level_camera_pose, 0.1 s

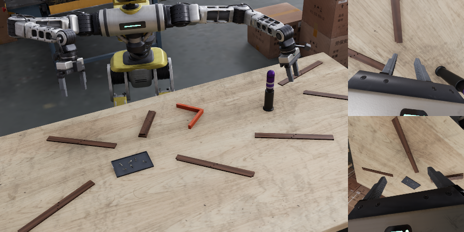R -461 910 1461, 3 94 -35, 42 30 85, 110. L 471 1047 1690, 24 96 -15, -60 3 -80, 46. Base. Camera 1139, -4 59 81, 100 7 0
R385728615503594465542530585110 L618762672524596485440503420046 B500500500

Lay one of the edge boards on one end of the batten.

L629766672527595488456501410046
